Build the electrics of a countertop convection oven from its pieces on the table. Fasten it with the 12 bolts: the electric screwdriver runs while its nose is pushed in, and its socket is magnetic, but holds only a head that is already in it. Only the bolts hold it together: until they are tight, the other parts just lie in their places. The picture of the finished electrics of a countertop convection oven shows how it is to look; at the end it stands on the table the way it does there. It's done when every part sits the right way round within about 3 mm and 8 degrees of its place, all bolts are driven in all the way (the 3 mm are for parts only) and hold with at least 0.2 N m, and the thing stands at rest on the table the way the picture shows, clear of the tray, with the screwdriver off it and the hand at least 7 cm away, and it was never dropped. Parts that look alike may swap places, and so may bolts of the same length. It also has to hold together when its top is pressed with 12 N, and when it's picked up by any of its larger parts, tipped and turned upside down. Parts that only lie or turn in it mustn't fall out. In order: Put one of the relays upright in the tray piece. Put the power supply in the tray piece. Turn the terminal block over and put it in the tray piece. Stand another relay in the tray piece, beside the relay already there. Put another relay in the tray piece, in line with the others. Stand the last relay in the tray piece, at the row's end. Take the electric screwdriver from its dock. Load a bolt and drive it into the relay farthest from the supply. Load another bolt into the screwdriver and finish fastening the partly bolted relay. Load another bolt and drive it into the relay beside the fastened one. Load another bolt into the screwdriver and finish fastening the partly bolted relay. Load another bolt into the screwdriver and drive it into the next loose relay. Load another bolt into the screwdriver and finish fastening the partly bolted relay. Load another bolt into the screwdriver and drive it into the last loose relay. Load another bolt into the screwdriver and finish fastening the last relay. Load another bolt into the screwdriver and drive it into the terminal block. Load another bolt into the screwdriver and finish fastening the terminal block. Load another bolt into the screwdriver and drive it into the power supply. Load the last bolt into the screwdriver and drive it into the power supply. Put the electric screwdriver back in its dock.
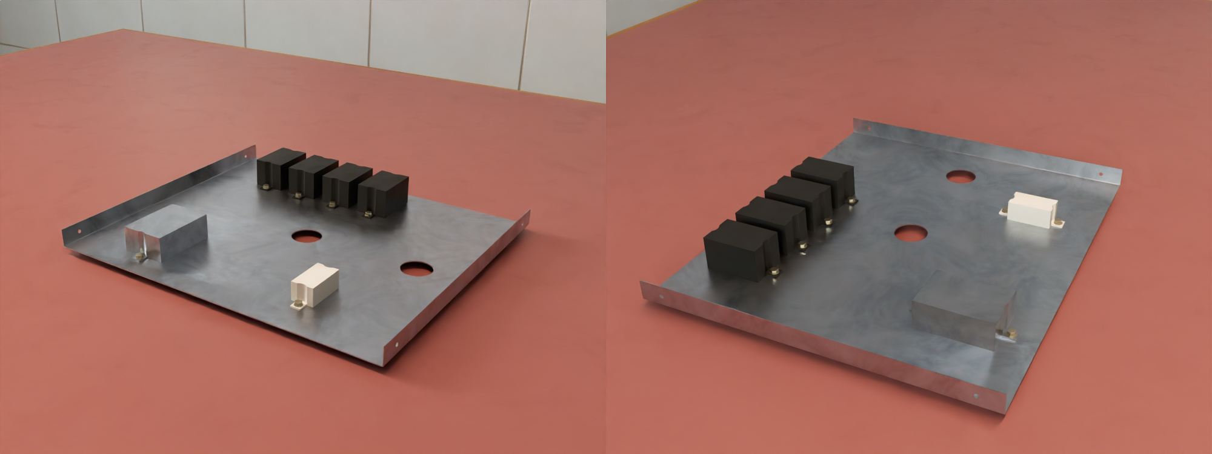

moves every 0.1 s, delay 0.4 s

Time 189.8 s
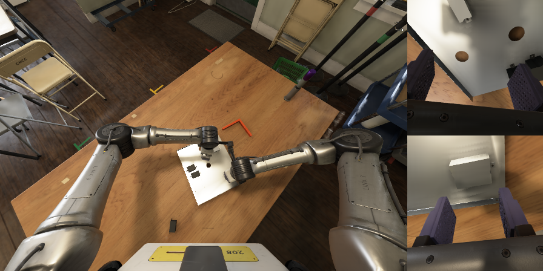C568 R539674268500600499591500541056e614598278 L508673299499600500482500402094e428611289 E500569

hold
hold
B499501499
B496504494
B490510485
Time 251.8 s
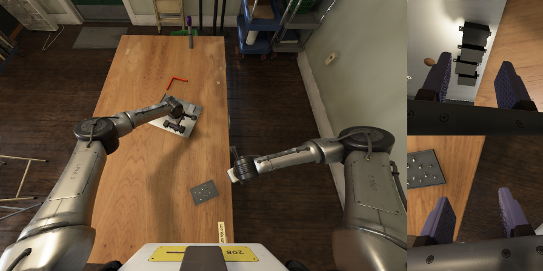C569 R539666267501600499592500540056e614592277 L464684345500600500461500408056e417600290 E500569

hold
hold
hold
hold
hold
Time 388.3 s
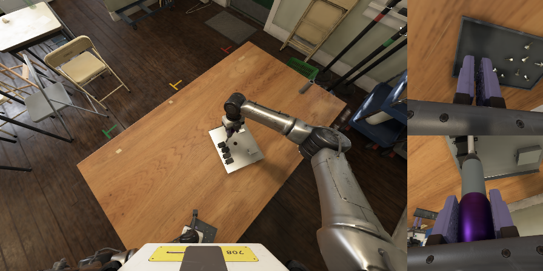C569 R538664318510596473593501537036e597607281 L487712198502600504595499468007e408651181 E500569

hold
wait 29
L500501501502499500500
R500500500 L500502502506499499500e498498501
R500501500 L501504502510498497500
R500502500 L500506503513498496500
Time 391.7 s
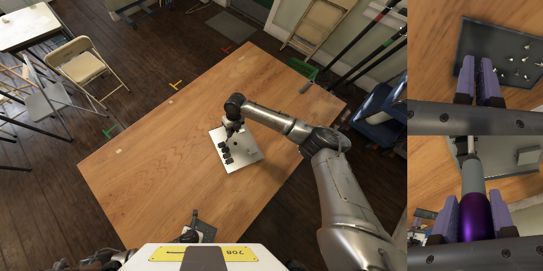C569 R538664318510596473593501537036e597607281 L487712198502600504595499468007e408651181 E500569

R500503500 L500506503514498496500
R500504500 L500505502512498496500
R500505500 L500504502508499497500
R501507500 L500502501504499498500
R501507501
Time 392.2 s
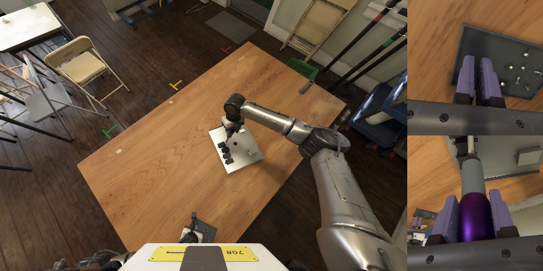C569 R538666318510596473593501537036e597607281 L488715199506597522596500471007e406650179 E500569

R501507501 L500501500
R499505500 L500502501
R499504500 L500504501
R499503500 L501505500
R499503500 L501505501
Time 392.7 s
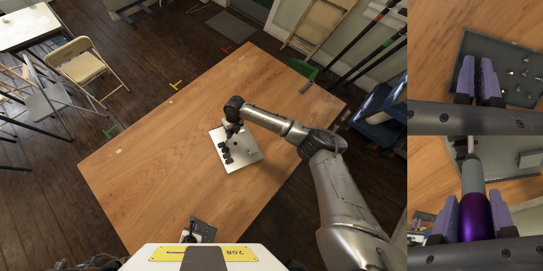C569 R538670318510596473593501537036e596609280 L488716200509595530596500472007e405649178 E500569

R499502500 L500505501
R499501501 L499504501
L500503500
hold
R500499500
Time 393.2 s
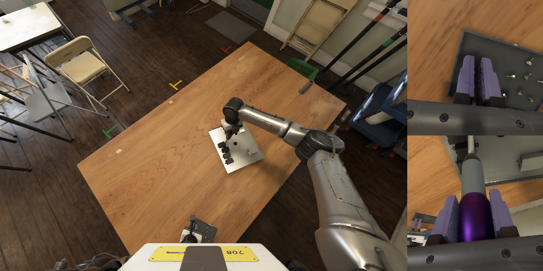C569 R537672318510596473593501537036e595610280 L488718200509595530596500472007e406649178 E500569

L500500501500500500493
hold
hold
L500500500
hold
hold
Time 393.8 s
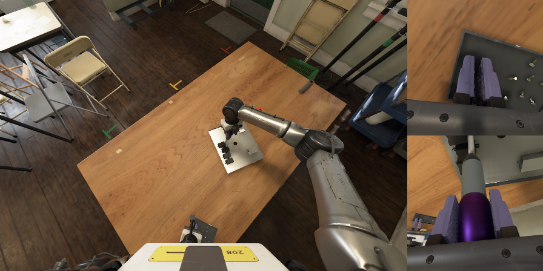C569 R537672318510596473593501537036e595610280 L488719200509595530596500472007e406650179 E500569

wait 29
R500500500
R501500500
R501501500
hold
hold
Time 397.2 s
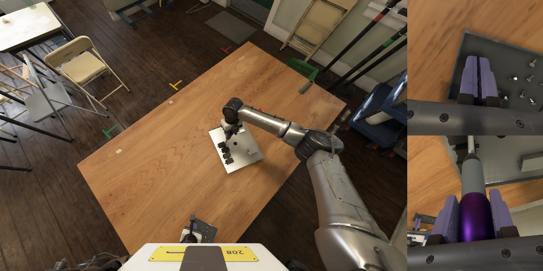C569 R537672318510596473593501537036e595610280 L488719200509595530596500472002e406650178 E500569

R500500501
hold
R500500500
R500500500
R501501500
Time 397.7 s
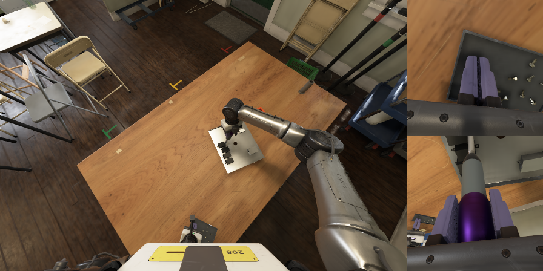C569 R538673318510596473593501537036e595611280 L488719200509595530596500472002e406650178 E500569

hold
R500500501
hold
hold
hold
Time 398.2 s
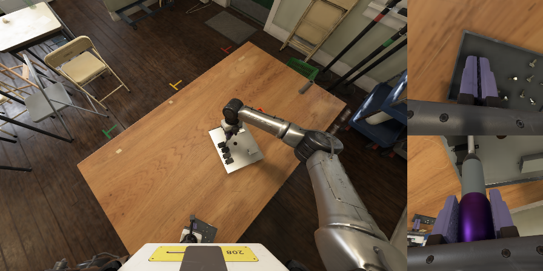C569 R538674318510596473593501537036e595611280 L488719200509595530596500472002e406650178 E500569

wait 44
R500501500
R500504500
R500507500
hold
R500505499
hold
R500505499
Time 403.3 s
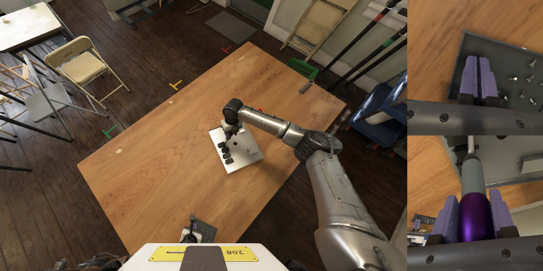C569 R538675318510596473593501537036e594611280 L488719200509595530596500472002e406650178 E500569

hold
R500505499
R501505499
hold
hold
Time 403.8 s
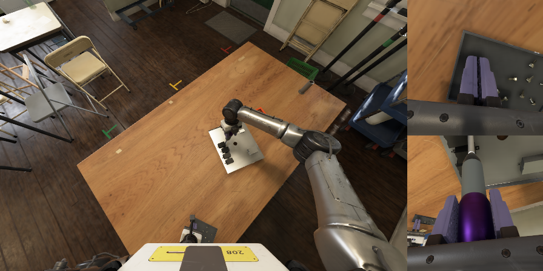C569 R537675318510596473593501537036e594612280 L488719200509595530596500472002e406650178 E500569

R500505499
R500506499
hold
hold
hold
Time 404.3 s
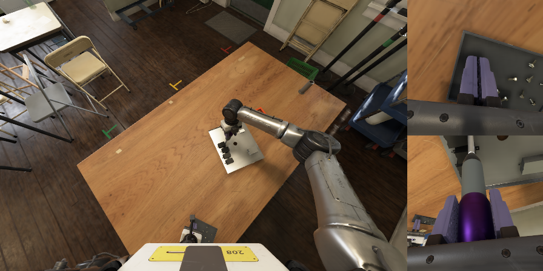C569 R538675318510596473593501537036e594612279 L488719200509595530596500472002e406650178 E500569

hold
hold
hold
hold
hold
